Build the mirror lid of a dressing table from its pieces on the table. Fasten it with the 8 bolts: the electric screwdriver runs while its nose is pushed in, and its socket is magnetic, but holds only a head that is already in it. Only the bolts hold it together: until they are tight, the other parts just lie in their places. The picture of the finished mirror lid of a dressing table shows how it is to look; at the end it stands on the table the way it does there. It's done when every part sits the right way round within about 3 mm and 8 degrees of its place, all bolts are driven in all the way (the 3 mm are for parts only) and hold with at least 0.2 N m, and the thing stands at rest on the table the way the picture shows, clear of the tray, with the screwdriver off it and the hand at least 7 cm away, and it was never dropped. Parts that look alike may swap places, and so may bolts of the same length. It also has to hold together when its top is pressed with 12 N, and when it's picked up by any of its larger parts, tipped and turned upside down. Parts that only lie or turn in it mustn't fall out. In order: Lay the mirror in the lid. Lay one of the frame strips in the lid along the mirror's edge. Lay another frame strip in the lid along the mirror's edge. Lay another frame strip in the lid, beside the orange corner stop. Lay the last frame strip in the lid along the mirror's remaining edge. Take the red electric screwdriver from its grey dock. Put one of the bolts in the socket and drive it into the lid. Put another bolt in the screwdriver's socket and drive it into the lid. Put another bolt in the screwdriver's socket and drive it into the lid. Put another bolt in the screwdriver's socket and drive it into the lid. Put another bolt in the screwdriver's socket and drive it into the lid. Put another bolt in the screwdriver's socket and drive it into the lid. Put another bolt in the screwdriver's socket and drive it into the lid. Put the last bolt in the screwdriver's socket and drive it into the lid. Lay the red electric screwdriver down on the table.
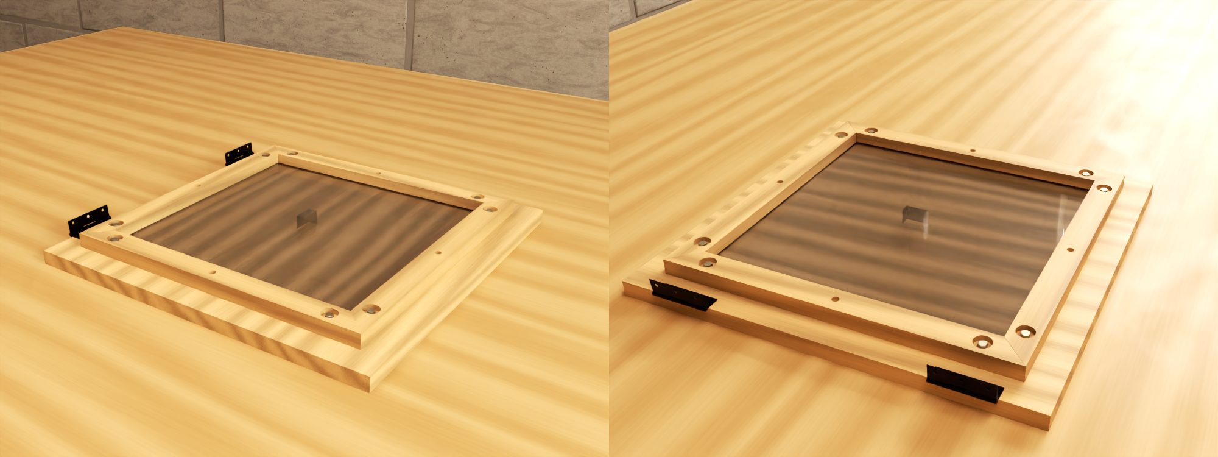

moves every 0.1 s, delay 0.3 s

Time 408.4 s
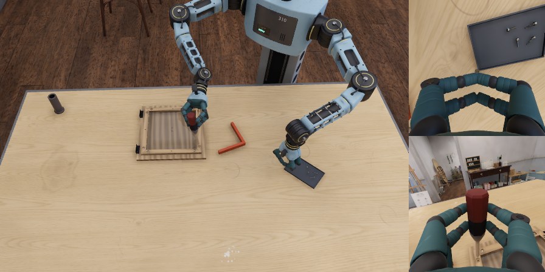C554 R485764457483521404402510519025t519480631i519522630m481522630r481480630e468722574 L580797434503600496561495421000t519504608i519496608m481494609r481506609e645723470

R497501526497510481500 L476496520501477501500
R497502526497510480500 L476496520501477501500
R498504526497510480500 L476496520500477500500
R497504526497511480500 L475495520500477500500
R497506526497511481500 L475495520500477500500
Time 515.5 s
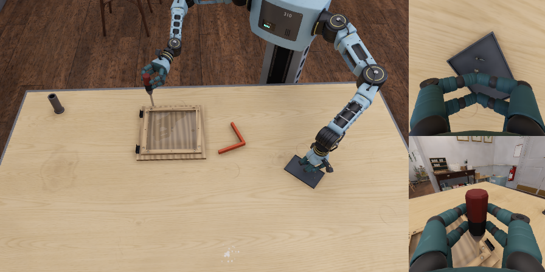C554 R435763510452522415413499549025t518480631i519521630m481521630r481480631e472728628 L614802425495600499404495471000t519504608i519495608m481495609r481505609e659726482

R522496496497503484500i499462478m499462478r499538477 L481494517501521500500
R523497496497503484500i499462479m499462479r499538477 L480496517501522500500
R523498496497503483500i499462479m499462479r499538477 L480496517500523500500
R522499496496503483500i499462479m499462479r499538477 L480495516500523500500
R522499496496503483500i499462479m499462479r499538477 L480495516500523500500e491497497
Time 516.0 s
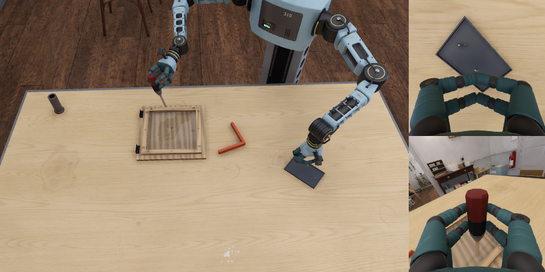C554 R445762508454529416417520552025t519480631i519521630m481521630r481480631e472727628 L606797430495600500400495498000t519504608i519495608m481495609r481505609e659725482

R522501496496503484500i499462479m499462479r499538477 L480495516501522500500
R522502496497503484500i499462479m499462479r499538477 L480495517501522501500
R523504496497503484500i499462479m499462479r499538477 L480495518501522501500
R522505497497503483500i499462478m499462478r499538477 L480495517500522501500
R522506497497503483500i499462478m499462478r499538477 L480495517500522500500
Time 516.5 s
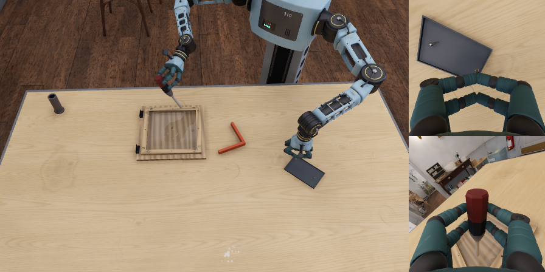C554 R455762506458536417428543555025t519480631i519521630m481521630r481480631e472727626 L596795436496600502405496532000t519504608i519495608m481495609r481505609e656724480

R522506497497504483500t499526489m499462479r499538477 L480495517500523500500
R522507497497504483500m499462479r499538477 L480496517500523500500
R522509497497503483500i499462478m499462478r499538477 L480497518500522500500
R522510497496503484500i499462478m499462478r499538477 L480496517500522500500
R522512497496503484500i499462478m499462478r499538477 L480495517500522501500e485497497
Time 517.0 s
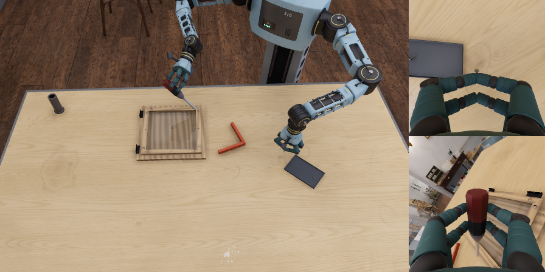C554 R466764503464542417444561556025t519480631i519521630m481521630r481480631e472729623 L586793442496600503422495562000t519504608i519495608m481495609r481505609e652724479

R521512497497503484500i499462478m499462478r499538477 L480495516500522501500
R522513497497503483500i499462478m499462478r499538477 L480495517500523501500
R522514496497503483500i499462478m499462478r499538477 L480495517500523500500
R522516496497503483500i499462478m499462478r499538477 L480495518500523500500
R522516496497503483500i499462478m499462478r499538477 L481495517500522500500
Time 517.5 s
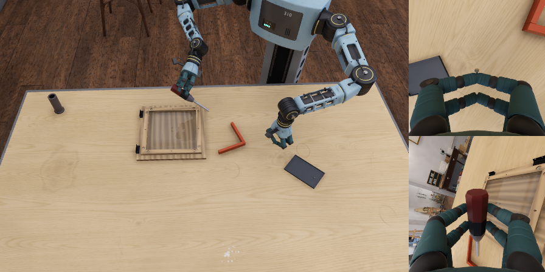C554 R476769501471546416464576555025t518480631i519521630m481522630r481480631e472733620 L575792449498600504447495585000t519504608i519495608m481495609r481505609e646724478

R522518497497503483500i499462478m499462478r499538477 L481495516500522500500
R522517497497503484500i499462478m499462478r499538477 L480495516500522500500t500495496
R522517497497503485500i499462478m499462478r499538477 L480495517500522500500
R522515497497503486500i499462478m499462478r499538477 L480496518500522501500
R522513496497503488500i499462478m499462478r499538477 L481495519500522501500
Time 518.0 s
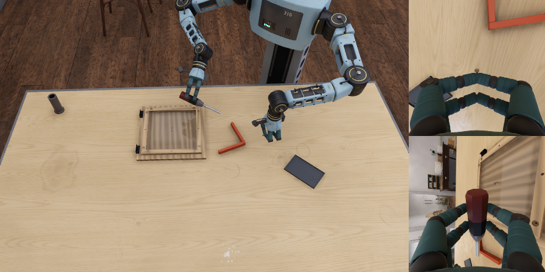C554 R486775499479549416488584552025t518480631i519521630m481522630r481480631e474738618 L565790456499600505480495598000t519504608i519495608m481495609r481505609e640724477

R522510495498502490500i499462478m499462478r499538477 L481495518500522501500e482497500
R521508495498501492500i499462478m499462478r499538477 L480496518500521500500
R519505495499501495500i499462478m499462478r499538477 L479496517500519500500
R517503495499501497500i499462478m499462478r499538477 L479497517500517500500
R513500496i499462478m499462478r499538477 L480497514500513500500
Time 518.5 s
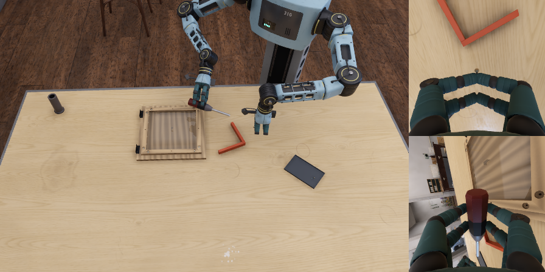C554 R496781497485550414508587549025t518480631i519521630m481522630r481480631e477745615 L554788464501600505513495599000t519504608i519495608m481495609r481505609e632724477

R510499498500500499500i499462478m499462478r499538477 L482497512500510500500
Ri499462478m499462478r499538477 L486498509500506501500
R503499500i499462478m499462478r499538477 L489499507500503501500
Ri499462478m499462478r499538477 L494499504
Ri499462478m499462478r499538477 L497499502
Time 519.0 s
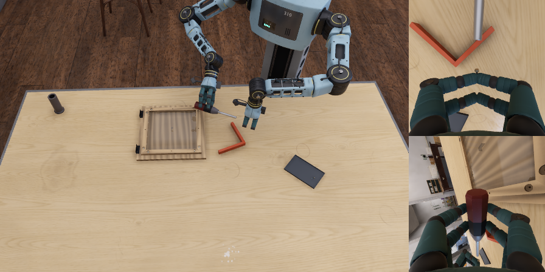C554 R502783494487550414513587548025t518480631i519521630m481522630r481480631e479748612 L544787471502600505537495593000t519504608i519495608m481495609r481505609e623723478

R501498501i499462478m499462478r499538477
Ri499462478m499462478r499538477
Ri499462478m499462478r499538477
Rt501526488i499462478m499462478r499538477
Ri499462478m499462478r499538477
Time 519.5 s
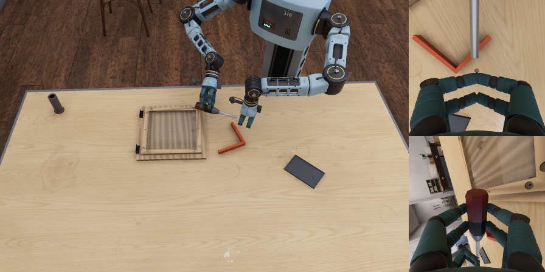C554 R503783494487550414513587548025t518480631i519521630m481522630r481480631e479749611 L541787472502600505539495592000t519504608i519495608m481495609r481505609e620724479

Ri499462478m499462478r499538477
Ri499462479m499462479r499538477
Ri499462479m499462479r499538477
Ri499462479m499462479r499538477
Ri499462479m499462479r499538477
Ri499462479m499462479r499538477
Ri499462479m499462479r499538477
Ri499462478m499462478r499538477
Ri499462478m499462478r499538477
Ri499462479m499462479r499538477
Ri499462479m499462479r499538477
Rr499538477
Rt499525489r499538477
Rr499538477
R502499501r499538477
R505500501i499462478m499462478r499538477
R507500501i499462478m499461478r499538477
R508500500i499462478m499461478r499538477
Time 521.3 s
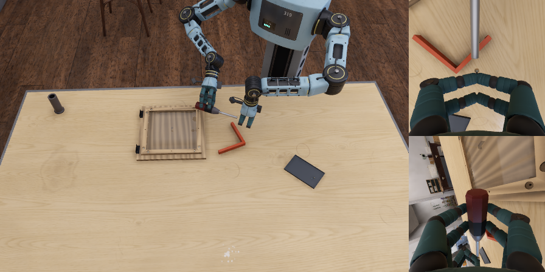C554 R503783494487550414513587548025t518480631i519521630m481522630r481480630e479749611 L541787472502600505539495592000t519504608i519495608m481495609r481505609e620724479

R508500499i499462478m499462478r499538477
R508499499i499462478m499462478r499538477
R508499498i499462478m499462478r499538477
R507499498i499462478m499462478r499538477
R506499498i499462478m499462478r499538477
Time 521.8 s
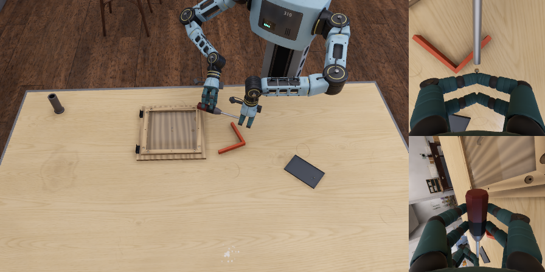C554 R505784494487550414513587548025t518480631i519521630m481522630r481480630e480750611 L541787472502600505539495592000t519504608i519495608m481495609r481505609e620724479

R506499499i499462478m499462478r499538477
R507499499i499462478m499462478r499538477
R508499499i499462478m499462478r499538477
R508499498i499462478m499462478r499538477
R508498498i499462478m499462478r499538477
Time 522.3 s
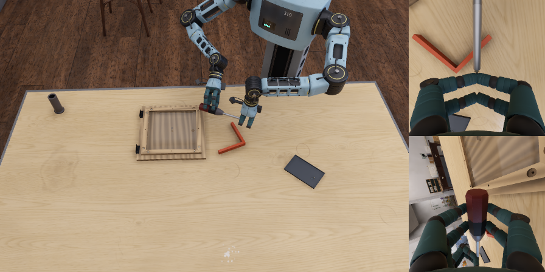C554 R507784493487550414513587548025t518480631i519521630m481522630r481480630e480751609 L541787472502600505539495592000t519504608i519495608m481495609r481505609e620724479

R507498498i499462478m499462478r499538477
R506498499i499462478m499462478r499538477 L499499502500501500500
Ri499462478m499461478r499538477
Ri499462478m499461478r499538477
Ri499462478m499461478r499538477
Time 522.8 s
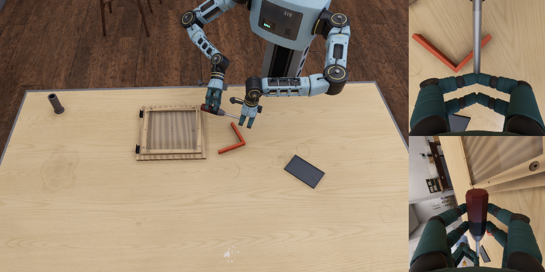C554 R509784492487550414513587548025t519480631i519521630m481522630r481480630e481752607 L541787472502600505539495592000t519504609i519495609m481495609r481505609e621724479

R501499501i499462478m499462478r499538477
R499499502i499462478m499462478r499538477
R498499503i499462478m499461478r499538477
R499499503i499462478m499461478r499538477
Ri499462478m499462478r499538477 L500499502
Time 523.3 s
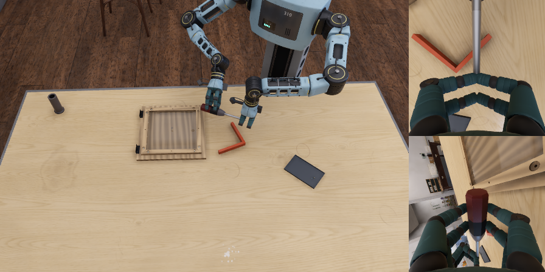C554 R509784492487550414513587548025t519480631i519521630m481522630r481480630e481752607 L541787472502600505540495592000t519504608i519495609m481495609r481505609e621724479

Ri499462478m499462478r499538477
Ri499462478m499462478r499538477
Ri499462478m499462478r499538477
Ri499462478m499462478r499538477
Ri499462478m499462478r499538477
Ri499462478m499462478r499538477
Ri499462478m499462478r499538477
Ri499462478m499462478r499538477
Ri499462478m499462478r499538477
Ri499462478m499462478r499538477
Ri499462478m499462478r499538477
Ri499462478m499462478r499538477
Ri499462478m499462478r499538477
Ri499462478m499462478r499538477
Ri499462478m499461478r499538477
Ri499462478m499461478r499538477
Ri499462478m499462478r499538477
Ri499462478m499462478r499538477 Li500507494
Ri499462478m499462478r499538477
Ri499462478m499461478r499538477
Ri499462478m499461478r499538477 Lt500496497
Ri499462478m499462478r499538477
Ri499462478m499462478r499538477
Ri499462478m499462478r499538477
Rt501526488i499462478m499461478r499538477
Ri499462478m499461478r499538477
Ri499462478m499461478r499538477
Ri499462478m499462478r499538477
Rt500525489i499462478m499462478r499538477
Ri499462478m499462478r499538477 Lt500498498i500504497m500504497r500496497
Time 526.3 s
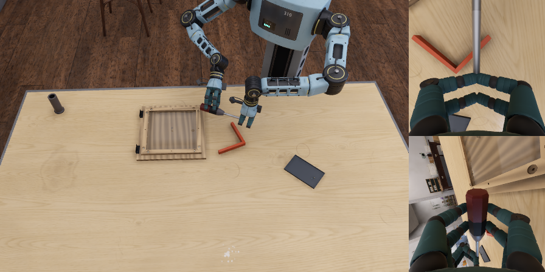C554 R508784493487550414513587548025t519480631i519522630m481522630r481480630e481751608 L541787473502600505540495592000t519504608i519495609m481495609r481505609e620724479

Ri499462478m499462478r499538477 Lt500499500i500499500m500499500r500499500
Ri499462478m499462478r499538477 Lt500502500i500498500m500498500r500502500
Ri499462478m499462478r499538477 Lt500505500i500496500m500496500r500504500
Ri499462478m499461478r499538477 Lt500508500i500492500m500495499r500506499
Ri499462478m499462478r499538477 Lm500495500r500505500
Ri499462478m499462478r499538477
Ri499462478m499462478r499538477 Li500499500
R496499503i499462478m499461478r499538477 L503498500r500501500
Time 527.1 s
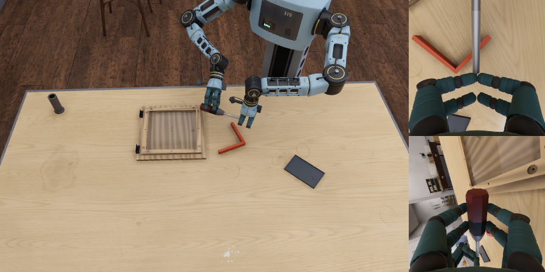C554 R508784493487550414513587548025t519480631i519522630m481522630r481480630e481751608 L541787473502600505540495592002t519509608i519491609m481490609r481509609e620724479

R489499506499500499500i499462478m499461478r499538477 L508494498
R485498507500501496500i499462478m499462478r499538477 L516491494
R487496507501503491500i499462478m499462478r499538477 L523490491500501500500t500501501
R491494505501505486500i499462478m499461478r499538477 L527493489500504500500
R495493503502506482500i499462478m499461478r499538477 L526497487500509500500e522495496
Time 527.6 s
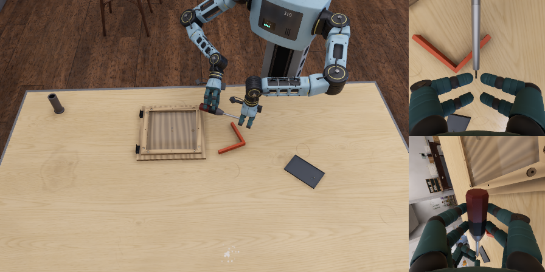C554 R507784493487550414513587548025t519480631i519522630m481522630r481480630e480751609 L542786472502600505540495592009t519512608i519487609m481487609r481513609e621723479

R497493502502507479500i499462478m499462478r499538477 L523500486500514499500
R498492502502507478500i499462479m499462478r499538477 L518502486500517499500
R498492503502508478500i499462478m499462478r499538477 L514502487500518499500
R498492503502507478500i499462478m499461478r499538477 L512503489500518500500
R498492503502507478500i499462478m499462478r499538477 L513503489500518500500
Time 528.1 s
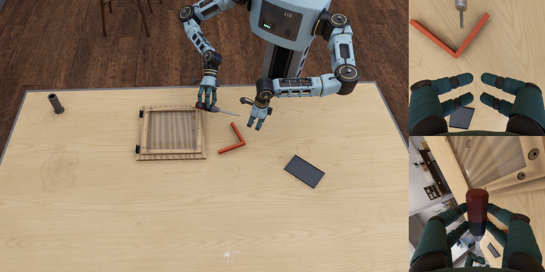C554 R503781495492554416534581548025t519480631i519522630m481522630r481480630e478748612 L552784467502600504548495587010t519513609i519487609m481487609r481513609e631721477

R498492503502507478500i499462478m499462478r499538477 L513503489500518500500
R498493503502508478500i499462478m499462478r499538477 L513502489500518500500t500499499i500501499m500502499r500498499
R499493503502507478500i499462478m499462478r499538477 L513502489500518500500t500497498i500504498m500504497r500496497
R499493503502507478500i499462478m499462478r499538477 L512503490500518500500t500495496i500507495m500507495r500493495
R499492503502507478500i499462478m499462478r499538477 L512503490500518500500t500495496i500508495m500508495r500492495
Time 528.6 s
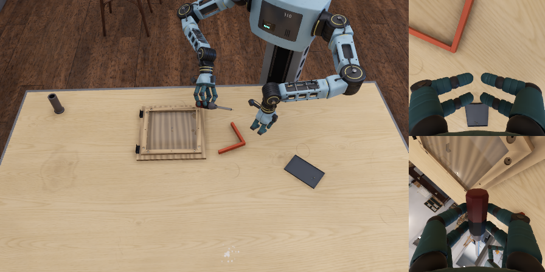C554 R501777495502558418564562545025t519480631i519522630m481522630r481480630e476746613 L557785463503600503571495571010t519513609i519487609m481487609r481513609e636722477

R498493504502507479500i499462478m499462478r499538477 L512503490500518500500t500496498
R498493504502507479500i499462478m499462478r499538477 L512503490500518500500t500502503i500497504m500496504r500504504e506497500
R497493503502507478500t499525489i499462478m499462478r499538477 L512503490500518500500i500495505
R497493503502507478500m499462478 L512503490499518500500
R497493503502507478500 L512503489499518500500t500501501
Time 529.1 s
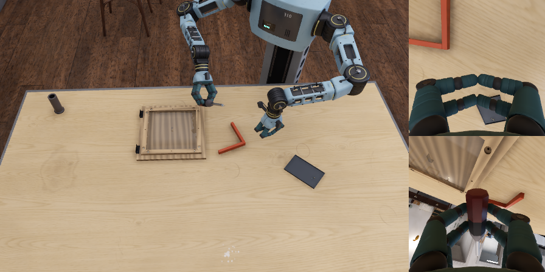C554 R499774496512558420586535538025t519480631i519522630m481522630r481480630e476744615 L562787459504600503587495548000t519508605i519494604m481494605r481506605e640722477

R498493503502508478500 L513503489500518500500
R498493503502508478500 L513504489500518500500
R499494503502507478500 L512504489500518500500
R499494503502507479500 L512504489499518500500
R498493503502507479500 L512503489500518500500
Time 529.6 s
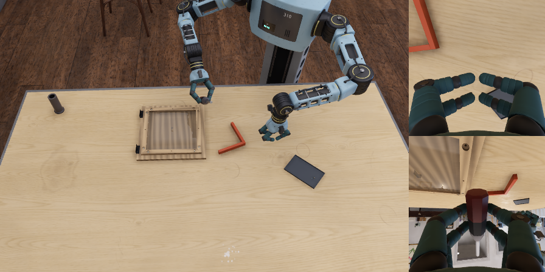C554 R497770496523555420596502529025t519480631i519521630m481522630r481480630e475743617 L567788455504600501597495523005t519511609i519490609m481489609r481511609e643721477

R498493503503507479500m499462478r499538477 L512503489500518500500
R498493503503507478500m499462478r499538477 L512503489500518500500
R498493503504507478500m499462478r499538477 L513503489499518500500
R498493503505507479500m499462478r499538477 L513503490499518500500
R499493503506507479500m499462478r499538477 L513502490500518500500
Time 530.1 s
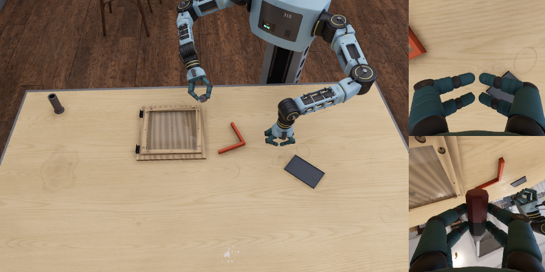C554 R494768497531550419594470517025t519480631i519521630m481521630r481480630e476744619 L572790451505600500600496495005t519511609i519490609m481489609r481511609e646722478

R499493503507507480500m499462478r499538477 L512502490500517500500e502498501
R499493503508507480500m499462478r499538477 L513503489500517500500
R498493503509506480500m499462478r499538477 L513504490499518500500
R499494503509506480500i499462479m499462478r499538477 L513504490499518500500
R498492502510506480500i499462479m499462478r499538477 L512504490500518500500
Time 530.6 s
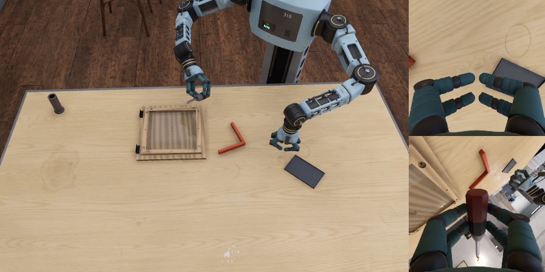C554 R492765498538545419580440503025t519480631i519521630m481521630r481480630e476744619 L578792447504600499595496468005t519511609i519490609m481489609r481511609e649722478

R499493502511505481500m499462478r499538477 L512503490500518500500
R498493503511505481500m499462478r499538477 L512504489500518500500
R498493503512505482500m499462478r499538477 L512503489499518500500
R498493503512505482500m499462478r499538477 L512503490499518500500
R498493502513504482500m499462478r499538477 L512502490499518500500
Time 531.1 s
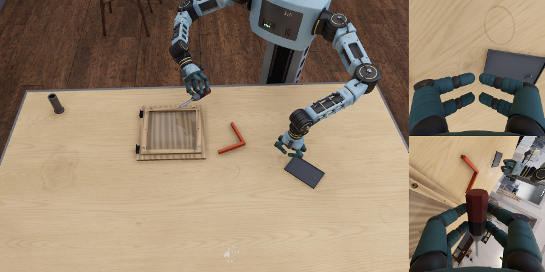C554 R490764498544545422557419486025t519480631i519521630m481521630r481480630e476743618 L584794443503600498582496443005t519511609i519490609m481489609r481511609e650722479

R499493502514503482500i499462479m499462478r499538477 L511502490500518500500
R499493502514503482500i499462479m499462478r499538477 L511503489500518500500
R498493503514503483500i499462479m499462478r499538477 L511503489500518500500
R498493503514503483500i499462479m499462478r499538477 L512503489499518500500
R497493503514503483500i499462479m499462478r499538477 L513502490499518500500
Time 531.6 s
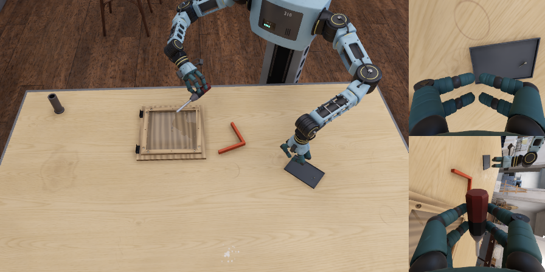C554 R489763499552546428531412466025t519480631i519521630m481521630r481480630e476742615 L591795438502600496563496423005t519511609i519490609m481489609r481511609e652723479

R498493503514503482500i499462479m499462478r499538477e497497489 L513503490499518500500
R498493503514504482500i499462479m499462478r499538477 L512503489500518500500e497499499
R498493502514504482500i499462479m499462478r499538477 L512503489500518500500
R498493502514504483500i499462479m499462478r499538477 L511502489500518500500
R498494502513503483500i499462479m499462478r499538477 L511503490499518500500
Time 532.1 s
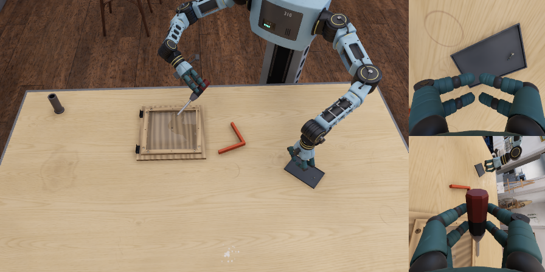C554 R487762500562546436506417445025t518480631i519521630m481521630r481480630e475741610 L597797433501600496539496408005t519511609i519490609m481489609r481511609e652724479

R498494503513503483500i499462479m499462478r499538477 L511502490499518500500
R498494503514503482500i499462479m499462478r499538477 L512502490499517500500
R498493503514503482500i499462479m499462478r499538477 L512502490500518500500
R498493503514503482500i499462479m499462478r499538477 L512503490500517500500
R499493503514503483500i499462479m499462478r499538477 L510503491500516499500
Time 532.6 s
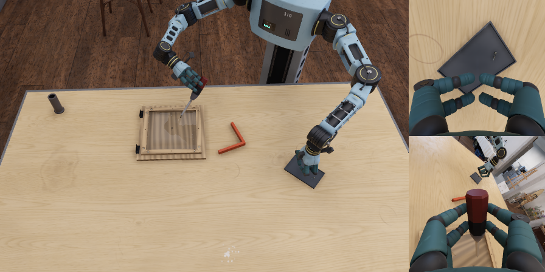C554 R487761501570541442481432429025t518480631i519521630m481521630r481480630e475741606 L603799428500600496512496401005t519511609i519490609m481489609r481511609e652724479

R499494503514504483500i499462479m499462478r499538477 L509502492499513499500
R498494503514504482500i499462479m499462478r499538477 L507501494499510500500
R499494504514503482500i499462479m499462478r499538477 L505501497499507500500
R499494503514503482500i499462479m499462478r499538477 L503500499
R499497503513503484500i499462479m499462478r499538477
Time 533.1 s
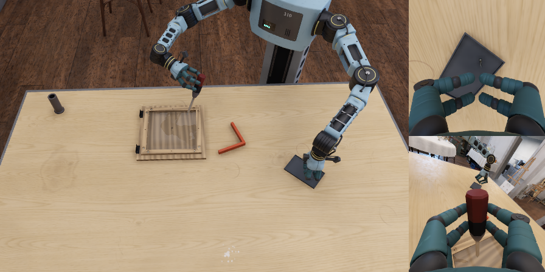C554 R486759502578533447462457418025t518480631i519521630m481521630r481480630e475741603 L608800422499600496487496401005t519511609i519490609m481489609r481511609e650725479

R499503502511503486500i499462479m499462478r499538477
R499510502508502490500i499462479m499462478r499538477e502503495
R500515501505501494500t501525489i499462479m499462478r499538477
R500515501i499462479m499462478r499538477
R501509501i499462479m499462478r499538477
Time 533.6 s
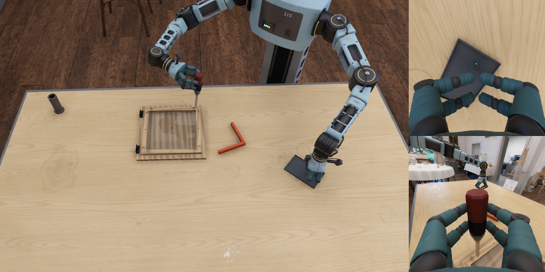C554 R486759504583523449451487414025t518480631i519521630m481522630r481480630e476742602 L610801421499600495481495402005t519511609i519490609m481489609r481511609e650725479

Ri499462478m499462478r499538477
Ri499462478m499462478r499538477
Ri499462478m499462478r499538477
Ri499462478m499462478r499538477
Ri499462478m499462478r499538477
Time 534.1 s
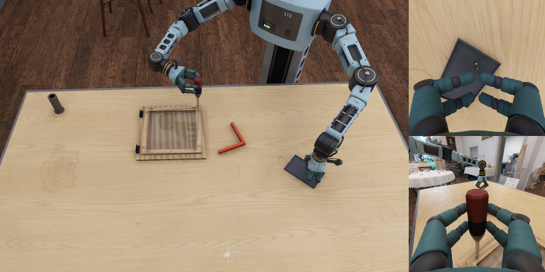C554 R486764504584521449449493414025t519480631i519521630m481521630r481480630e477743601 L610801421499600495481495402005t519511609i519490609m481489609r481511609e650725479

Ri499462478m499462478r499538477
Ri499462478m499462478r499538477
Ri499462478m499462478r499538477
Ri499462478m499462478r499538477
Rt500525489i499462478m499462478r499538477
Ri499462478m499462478r499538477
Ri499462478m499462478r499538477
Ri499462478m499462478r499538477
Ri499462478m499462478r499538477
Ri499462478m499462478r499538477
R501500501i499462478m499462478r499538477
R500501502500500499500i499462478m499462478r499538477
R500503503i499462478m499462478r499538477
R500503503i499462478m499462478r499538477
R500504502i499462478m499462478r499538477
R501504502i499462478m499462478r499538477
R501503501i499462478m499462478r499538477
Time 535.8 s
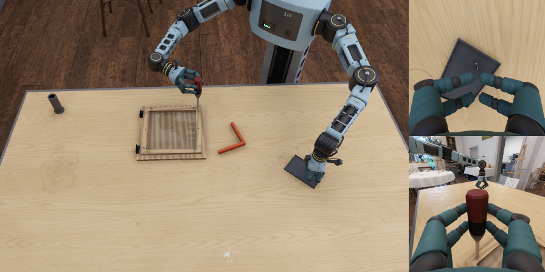C554 R486765504584521449449494414025t519480631i519521630m481521630r481480630e477744601 L610801421499600495481495402005t519511609i519490609m481489609r481511609e650725479

R501503501i499462478m499462478r499538477
R500503501i499462478m499462478r499538477
R500504502i499462478m499462478r499538477
R501503502i499462478m499462478r499538477
Ri499462478m499462478r499538477
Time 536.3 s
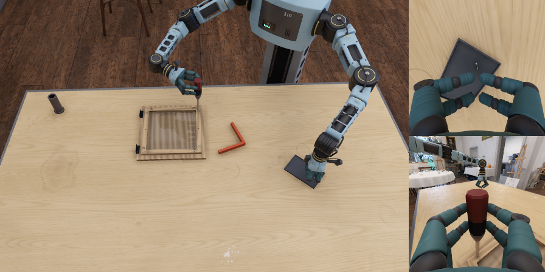C554 R486767505584520449449494414025t519480631i519521630m481521630r481480630e477744600 L610801421499600495481495402005t519511609i519490609m481489609r481511609e650725479

R501501501m499462478r499538477
R501501501
R501501501
hold
hold
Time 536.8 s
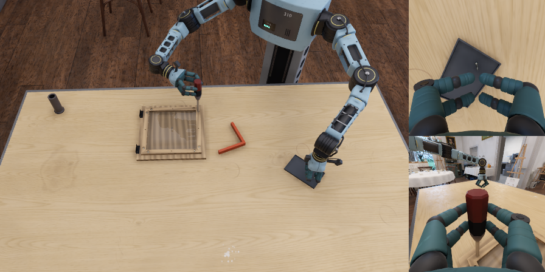C554 R486768505584520449449494414025t519480631i519521630m481521630r481480630e478745600 L610801421499600495481495402005t519511609i519490609m481489609r481511609e650725479

hold
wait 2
R500500501e516524492
R500502501
R500505502500501500500
hold
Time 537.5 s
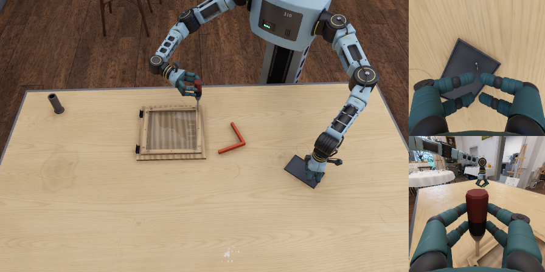C554 R486769505584521449449494414025t519480631i519521630m481521630r481480630e478745600 L610801421499600495481495402005t519511609i519490609m481489609r481511609e650725479

R501504501
R500504501
R500504501
R500504501
hold
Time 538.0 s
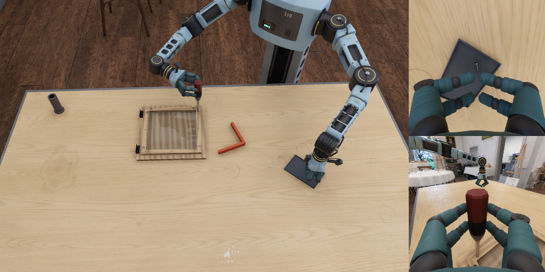C554 R486770505583520449449493414025t519480631i519521630m481521630r481480630e482751598 L610800421499600495481495402005t519511609i519490609m481489609r481511609e650725479

R501504501
hold
R500504501
R500504501
hold
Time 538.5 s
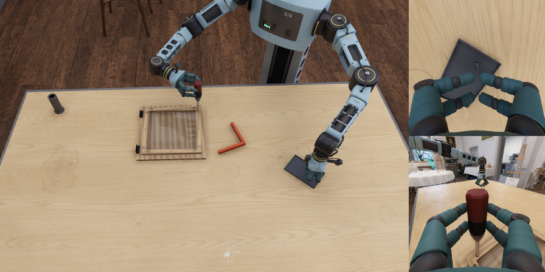C554 R486770505583520449449493414025t519480631i519521630m481521630r481480630e482752598 L610801421499600495481495402005t519511609i519490609m481489609r481511609e650725479

R501504501
hold
R500504501
Rt499525489
hold
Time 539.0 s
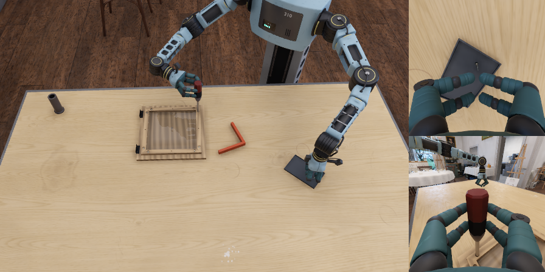C554 R486771505584520449449493414025t519480631i519522630m481521630r481480630e482752598 L610801421499600495481495402005t519511609i519490609m481489609r481511609e650725479

hold
R500504501
hold
hold
hold
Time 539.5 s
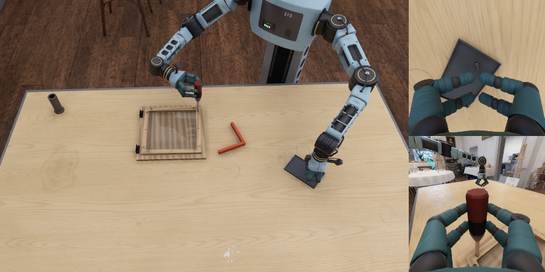C554 R486771505584520449449493414025t519480631i519522630m481521630r481480630e482752598 L610801421499600495481495402005t519511609i519490609m481489609r481511609e650725479

hold
hold
R501504501
hold
hold
